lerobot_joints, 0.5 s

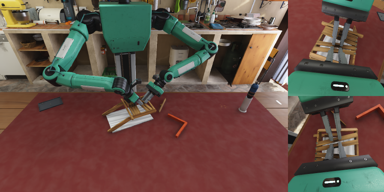R joints 52 32 -76 103 -96 64 -50, 472 0 100, -20 56 -81, 94 34 0, 17. L joints 54 48 -94 119 -142 23 19, 462 36 100, 29 -75 -59, -93 -36 0, 16. Torso joints 693. Base. Camera 1194 -165 700, -77 21 -60, 25 97 1
{"right_j1.pos": 52.2, "right_j2.pos": 32.3, "right_j3.pos": -75.8, "right_j4.pos": 102.6, "right_j5.pos": -95.6, "right_j6.pos": 64.2, "right_j7.pos": -49.7, "right_grip.pos": 15, "left_j1.pos": 54.3, "left_j2.pos": 47.9, "left_j3.pos": -94.1, "left_j4.pos": 118.5, "left_j5.pos": -141.9, "left_j6.pos": 23.5, "left_j7.pos": 18.5, "left_grip.pos": 15, "t1.pos": 692.5, "forward.pos": 0.0, "left.pos": 0.0, "turn_left.pos": 0.0}

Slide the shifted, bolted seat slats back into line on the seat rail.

{"right_j1.pos": 52.2, "right_j2.pos": 32.3, "right_j3.pos": -75.7, "right_j4.pos": 102.5, "right_j5.pos": -95.6, "right_j6.pos": 64.2, "right_j7.pos": -49.7, "right_grip.pos": 8, "left_j1.pos": 54.7, "left_j2.pos": 47.5, "left_j3.pos": -95.1, "left_j4.pos": 117.9, "left_j5.pos": -141.2, "left_j6.pos": 24.1, "left_j7.pos": 18.0, "left_grip.pos": 0, "t1.pos": 691.8, "forward.pos": 0.0, "left.pos": 0.0, "turn_left.pos": 0.0}
